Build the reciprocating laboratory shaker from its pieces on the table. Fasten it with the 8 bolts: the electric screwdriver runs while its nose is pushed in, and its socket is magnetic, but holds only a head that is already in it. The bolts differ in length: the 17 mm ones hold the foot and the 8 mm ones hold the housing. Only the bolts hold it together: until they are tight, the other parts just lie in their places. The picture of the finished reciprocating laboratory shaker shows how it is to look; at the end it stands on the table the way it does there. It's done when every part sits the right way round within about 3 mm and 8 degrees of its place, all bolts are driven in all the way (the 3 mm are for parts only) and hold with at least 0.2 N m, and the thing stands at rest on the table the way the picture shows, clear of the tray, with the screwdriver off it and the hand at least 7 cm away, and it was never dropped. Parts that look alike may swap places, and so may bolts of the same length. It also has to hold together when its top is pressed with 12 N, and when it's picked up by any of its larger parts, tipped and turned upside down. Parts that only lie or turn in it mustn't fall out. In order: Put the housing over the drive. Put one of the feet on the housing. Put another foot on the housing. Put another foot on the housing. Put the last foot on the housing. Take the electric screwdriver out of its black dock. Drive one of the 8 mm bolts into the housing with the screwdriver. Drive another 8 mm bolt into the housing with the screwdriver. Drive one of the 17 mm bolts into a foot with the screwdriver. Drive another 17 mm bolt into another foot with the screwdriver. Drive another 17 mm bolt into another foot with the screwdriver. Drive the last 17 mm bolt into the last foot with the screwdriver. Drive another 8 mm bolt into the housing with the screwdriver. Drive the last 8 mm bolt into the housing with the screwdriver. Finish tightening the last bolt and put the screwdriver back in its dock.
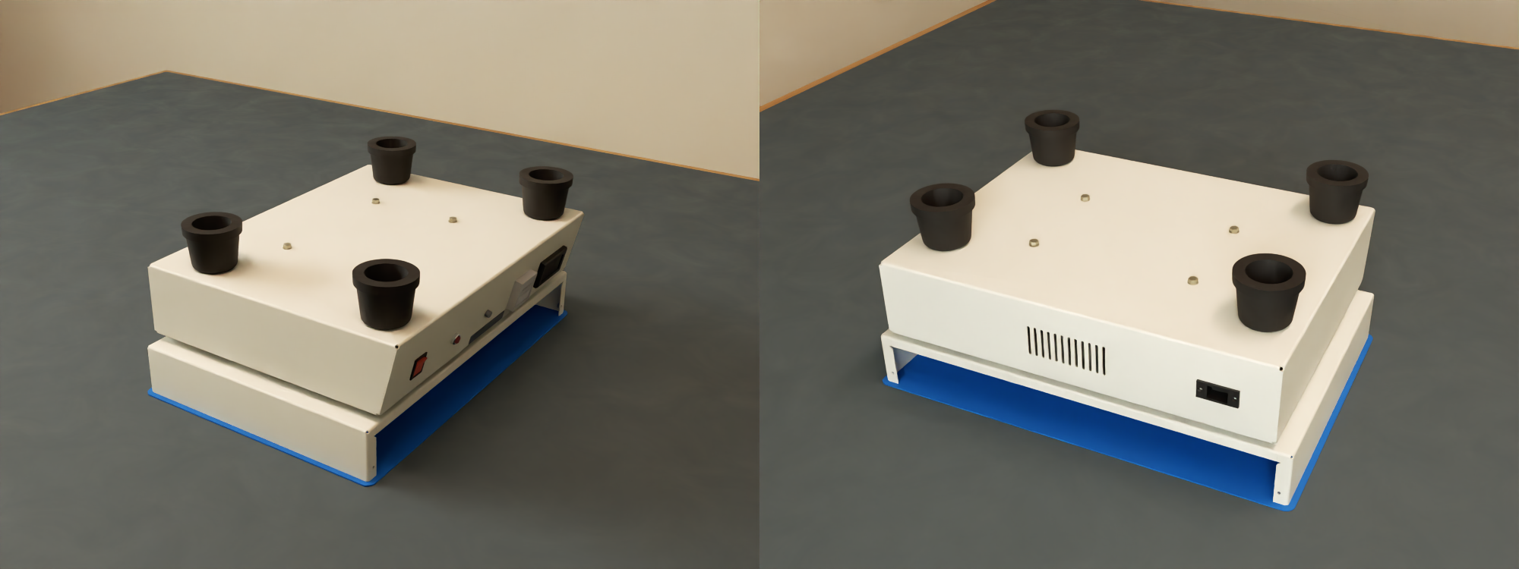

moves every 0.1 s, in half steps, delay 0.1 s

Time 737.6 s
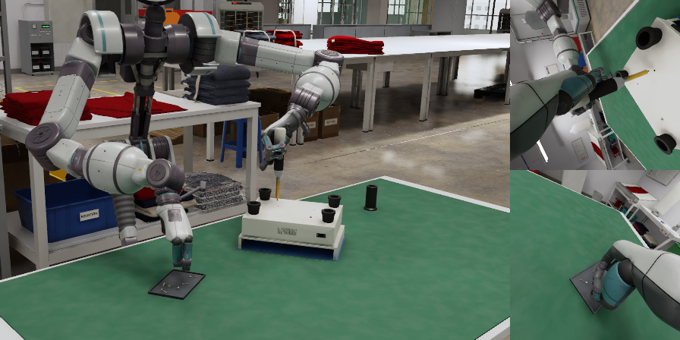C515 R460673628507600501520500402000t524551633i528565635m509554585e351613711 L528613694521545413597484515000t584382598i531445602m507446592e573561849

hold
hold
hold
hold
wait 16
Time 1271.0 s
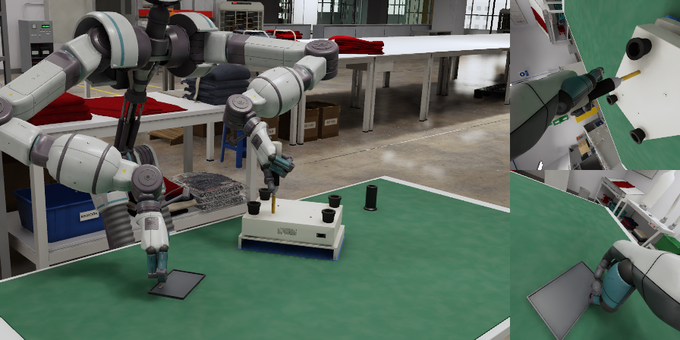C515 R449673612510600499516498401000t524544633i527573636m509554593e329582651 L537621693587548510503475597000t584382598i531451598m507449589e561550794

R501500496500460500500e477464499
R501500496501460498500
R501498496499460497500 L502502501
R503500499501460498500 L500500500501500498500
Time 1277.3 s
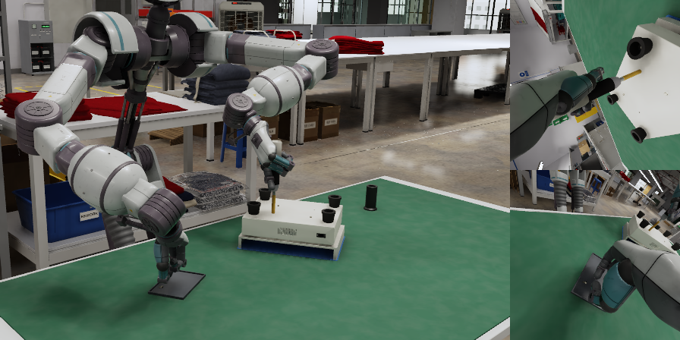C515 R453673611495600501525500597000t524544633i527573636m509554593e367584641 L537620693588547510503475597000t584382598i531451598m507449589e561549794

L500508500
L500508500501500496500
L500508500
hold
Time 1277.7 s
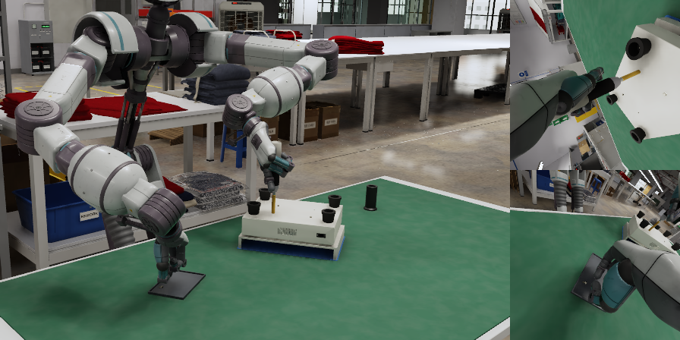C515 R453673611495600501525500597000t524544633i527573636m509554593e367584641 L536621693588547510502475597000t583382598i531451598m507450589e561550793

L503506499
hold
hold
L502506501
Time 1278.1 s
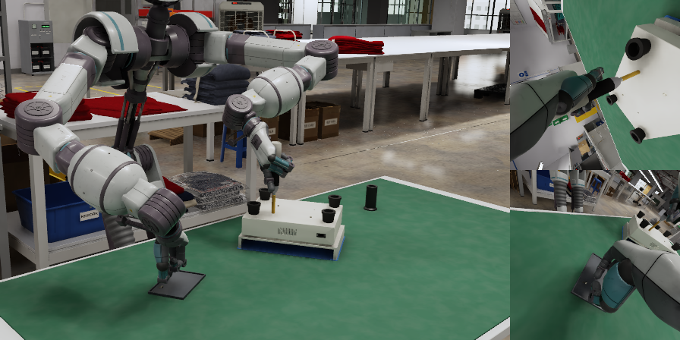C515 R453673611495600501525500597000t524544633i527573636m509554593e367584641 L536621693588547510503475597000t584382598i531451598m507449589e561550794

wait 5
L503504499
L503500499501500498500
L501496498e498490493
L500496500
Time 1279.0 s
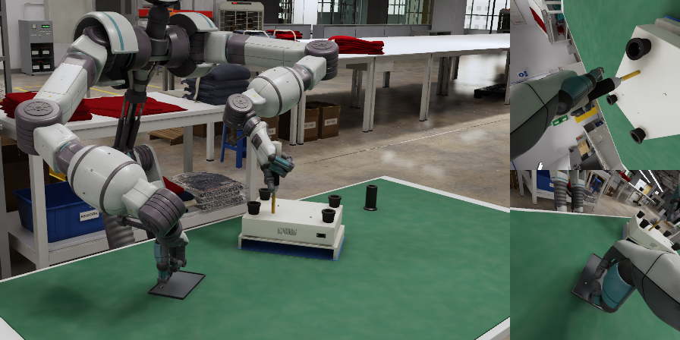C515 R453673611495600501525500597000t524544633i527573636m509554593e367584641 L537621693587548510503474597000t584382598i531451598m507449589e561549794

L500496500
hold
hold
hold
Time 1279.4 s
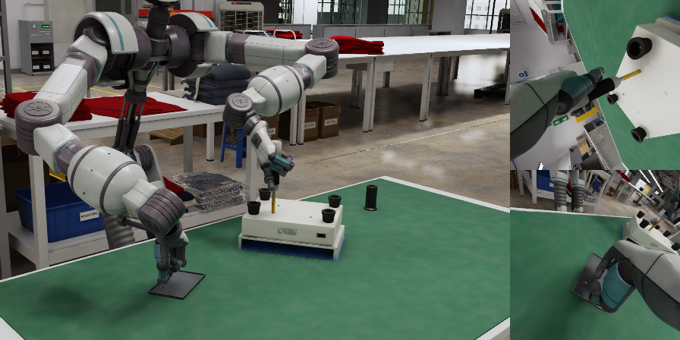C515 R453673611495600501525500597000t524544633i527573636m509554593e367584641 L537620693588547510503474597000t584382598i531451598m507449589e561548793

Lm501499493
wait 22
L500502500
L500504500
L500506500501500498500
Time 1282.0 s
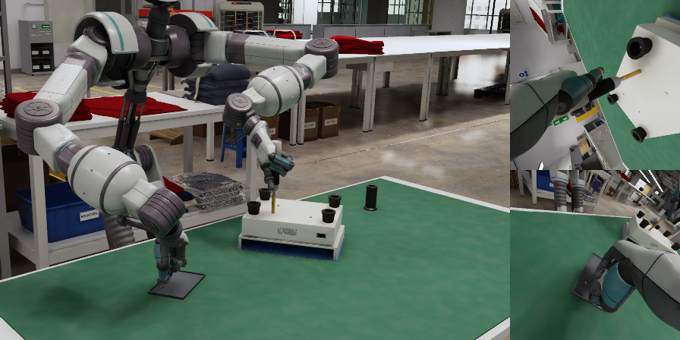C515 R453673611495600501525500597000t524544633i527573636m509554593e367584641 L536620693588547510503474597000t584382598i531451598m507449589e561548793

L502510501
L502510501
hold
L502506501501500496500
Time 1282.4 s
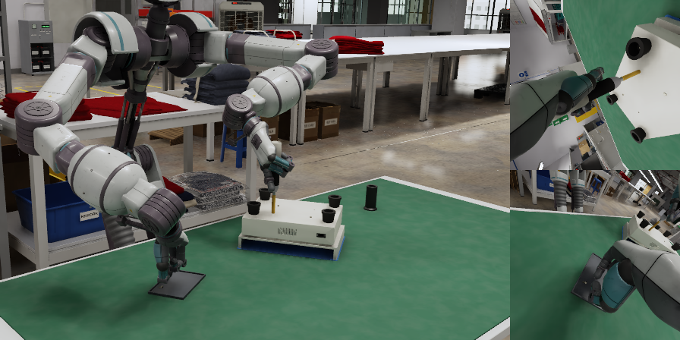C515 R453673611495600501525500597000t524544633i527573636m509554593e367584641 L536621693587547510502474597000t583381598i531452598m507451589e561549793

hold
Li500500493
L500506500
hold
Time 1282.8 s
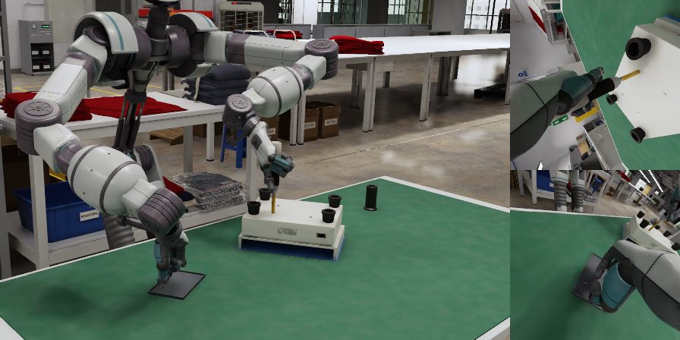C515 R453673611495600501525500597000t524544633i527573636m509554593e367584641 L536621693588547510502474597000t584382598i531452598m507450589e561549793

L502506501
hold
L502508501
hold
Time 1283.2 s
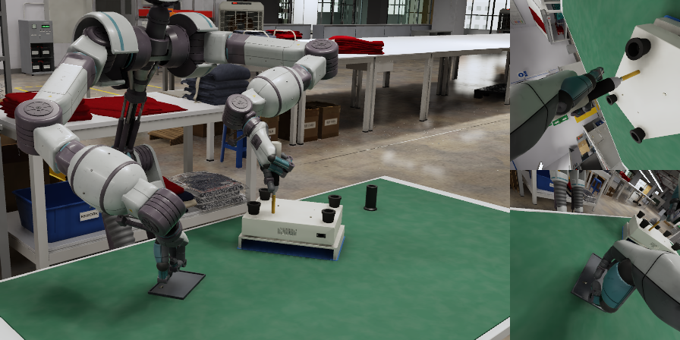C515 R453673611495600501525500597000t524544633i527573636m509554593e367584641 L536621693588547510503474597000t584382598i531452598m507450589e561549793

hold
L504504501
L502500501
L502496501501500498500
L500496500
hold
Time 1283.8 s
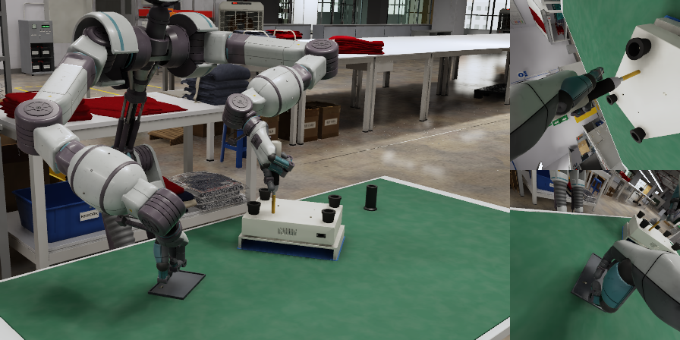C515 R453673611495600501525500597000t524544633i527573636m509554593e367584641 L537620693587548510503474597000t584382598i531451598m507450589e561549794

L500498500
hold
hold
hold
hold
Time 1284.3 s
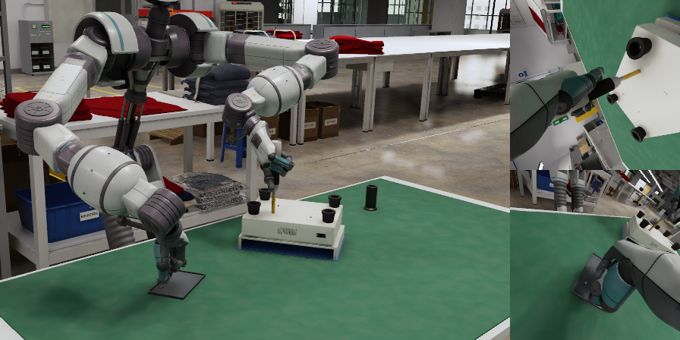C515 R453673611495600501525500597000t524544633i527573636m509554593e367584641 L536620693588547510502474597000t584382598i531451598m507450589e561549793

hold
hold
hold
hold
hold
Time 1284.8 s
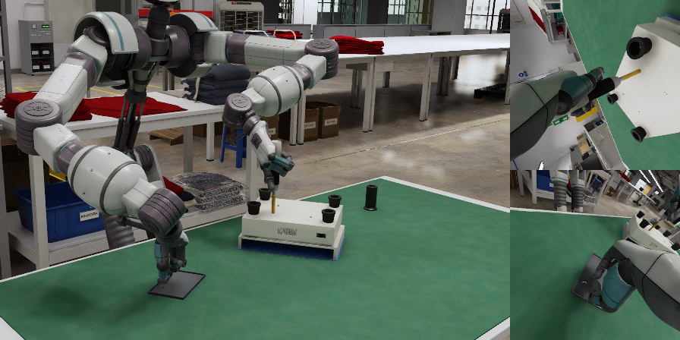C515 R453673611495600501525500597000t524544633i527573636m509554593e367584641 L536620693588547510502474597000t584382598i531451598m507450589e561549793

hold
hold
hold
hold
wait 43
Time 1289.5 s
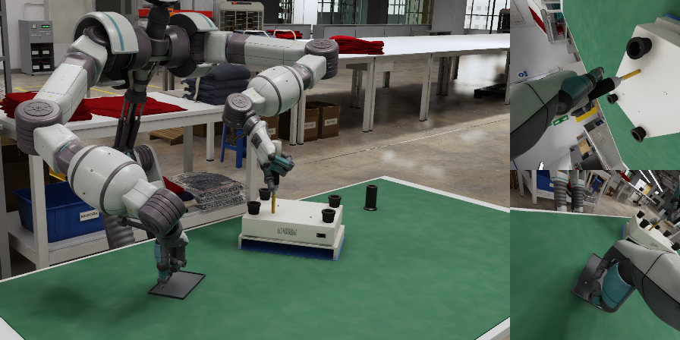C515 R453673611495600501525500597000t524544633i527573636m509554593e367584641 L536620693588547510502474597000t584382598i531451598m507450589e561549793

hold
hold
hold
hold
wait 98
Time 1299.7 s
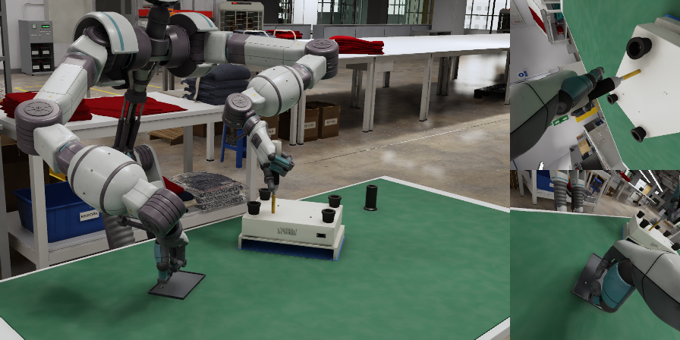C515 R453673611495600501525500597000t524544633i527573636m509554593e367584641 L536620693588547510502474597000t584382598i531451598m507450589e561549793

hold
hold
hold
hold
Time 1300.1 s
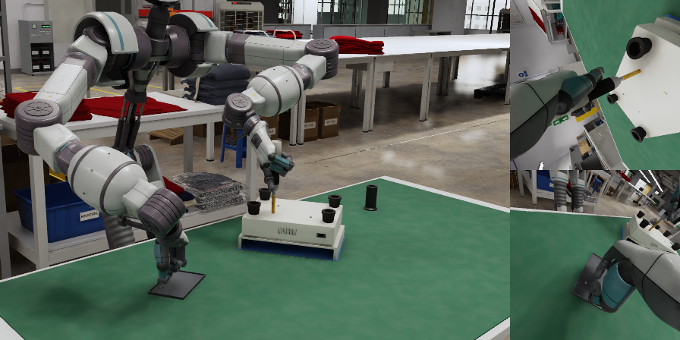C515 R453673611495600501525500597000t524544633i527573636m509554593e367584641 L536620693588547510502474597000t584382598i531451598m507450589e561549793

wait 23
Rt500499500i500501500
R497502501500494500500
R492506504500486500500
R486512504500480500500
R484514505499478502500
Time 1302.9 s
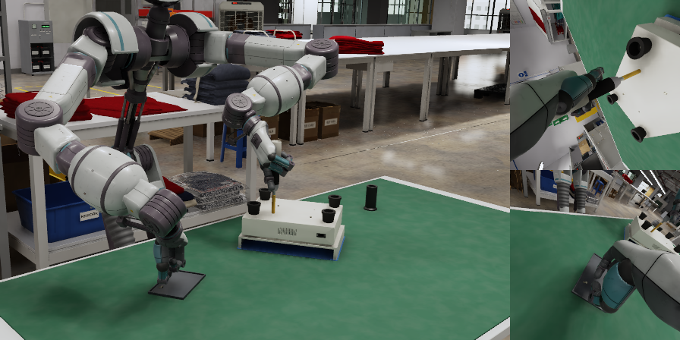C515 R452674611495600501519500598000t524543633i527573636m509554593e368584641 L536620693588547510502474597000t584382598i531451598m507450589e561549793

R486516504499480502500
R490518503500484500500
R495518503
R499516502
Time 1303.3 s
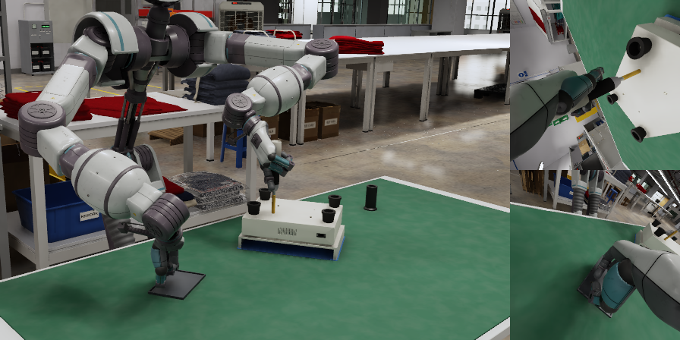C515 R449677612495600500506500600000t524543633i527573636m509554593e369586642 L536620693588547510502474597000t584382598i531451598m507450589e561549793

R500510500
R501506498500502500500
R501504498500510500500
R501502498500518500500
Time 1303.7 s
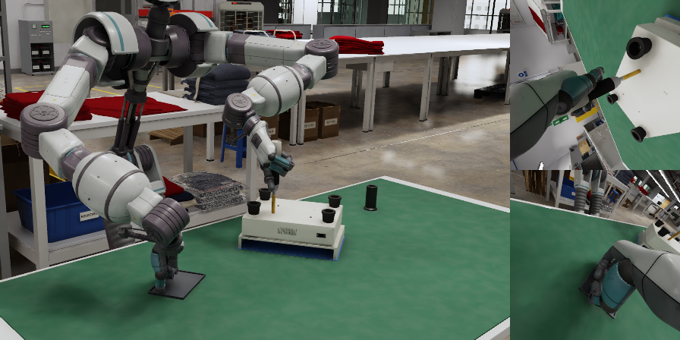C515 R449679611495600501507500600000t524543633i527573636m509554593e370586642 L536620693588547510502474597000t584382598i531451598m507450589e561549793

R497500497500528500500e477494501
R497498495500536500500
R496498492500540500500
R497500495500540500500 L500500500
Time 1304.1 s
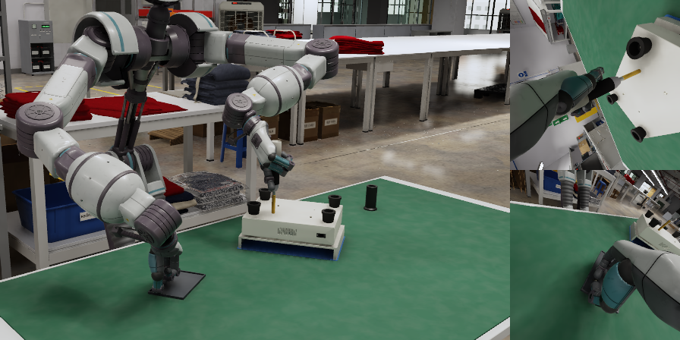C515 R449679611495600502528500596001t524543633i527573636m509554593e365586642 L536620693588547510502474597000t584382598i531451598m507450589e561549793

R497500495498540499500
R499500496499540497500
R497500495501540498500
R496498494501540498500e459488503
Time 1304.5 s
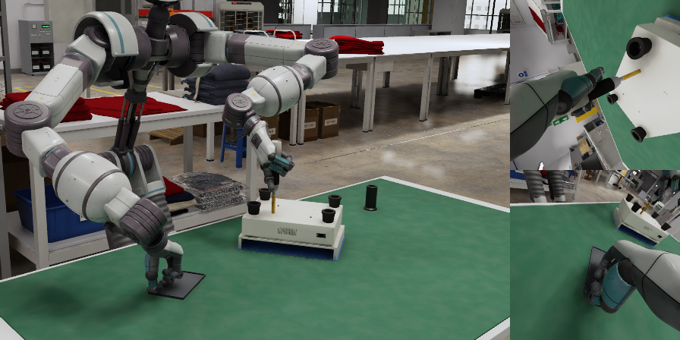C515 R449679610495600502554501584001t524543633i527573636m509554593e357585643 L536620693588547510503474597000t584382598i531451598m507450589e561549793

R495500496501538498500
R495500496499538497500
R495500496499540497500
R495500496500540500500
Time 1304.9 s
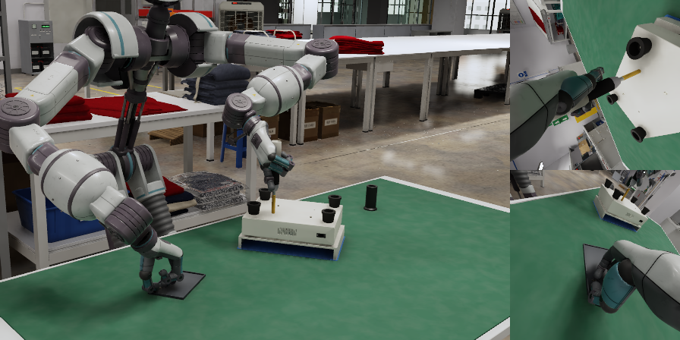C515 R448679609496600504575500567001t524543633i527573636m509554593e348583644 L536620693588547510503474596000t584382598i531451598m507450589e561549793

R495498496500540500500
R495498496499538497500
R492498497499536497500
R496498501501530498500e469480504
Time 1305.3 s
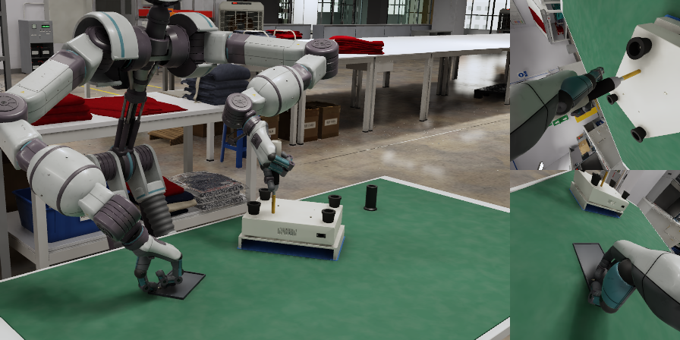C515 R447679608497600505591501541001t524543633i527573636m509554593e340580646 L536620693588547510503474596000t584382598i531451598m507450589e561549793

R497498501501518498500
R499498497498508499500
R499500497
hold
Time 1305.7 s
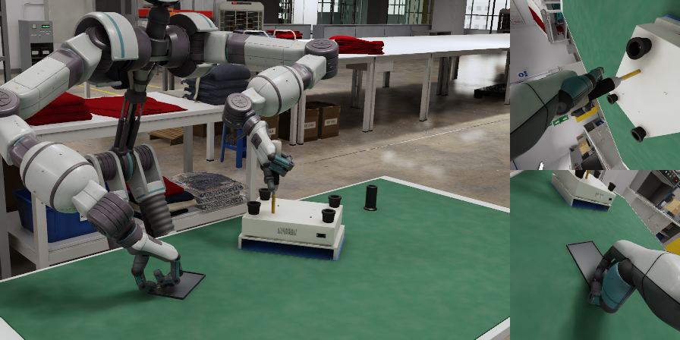C515 R446679608498600505595501532001t524543633i527573636m509554593e338578646 L536620693588547510502474597000t584382598i531451598m507450589e561549793

R501498503
R501494503t500501500
R502490501500496500500i500499500
R503486499500490500500
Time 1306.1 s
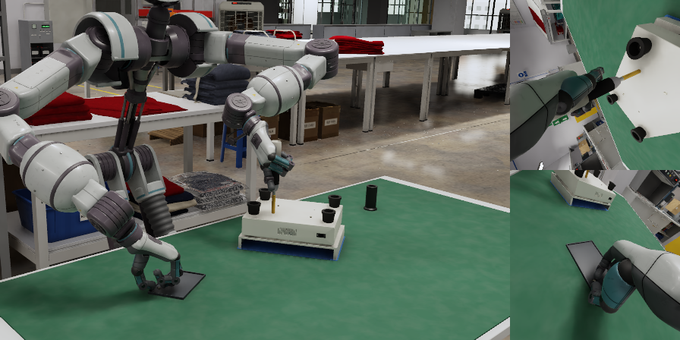C515 R447678608498600504594500533000t524543633i527573636m509554593e337577646 L536620693588547510502474596000t584382598i531451598m507450589e561549793

R507486498501480498500
R509486499502472501500
R509490499502466501500
R510490497500462500500
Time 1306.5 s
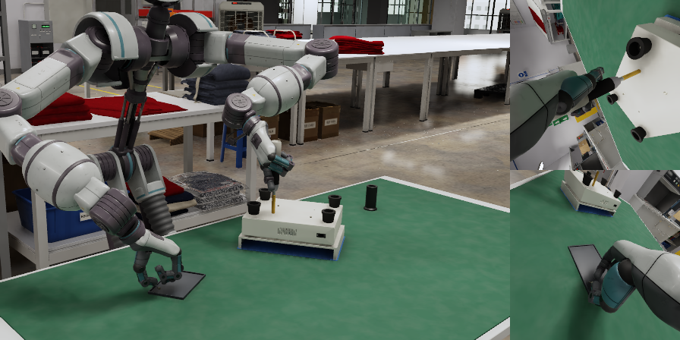C515 R448675608498600505587500550000t524544633i527573636m509554593e342579645 L536620693588547510502474596000t584382598i531451598m507450589e561549793

R510492497499460502500
R512490496499462502500
R510492497501464503500
R507496498501470503500e541502491
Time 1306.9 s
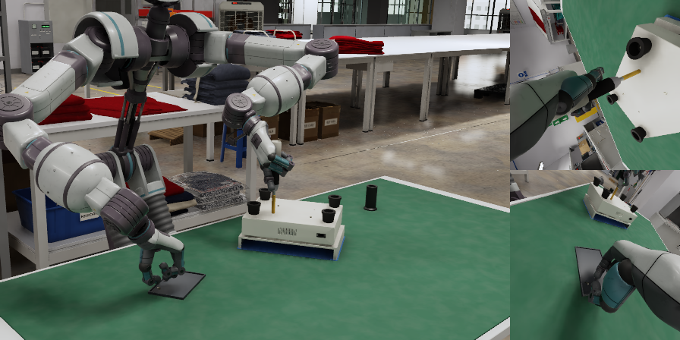C515 R450673607497600504570500571000t524544633i527573636m509554593e351582643 L536620693588547510502474596000t584382598i531451598m507450589e561549793

R505496497499480502500
R505496497499488502500
hold
R500500500500498500500
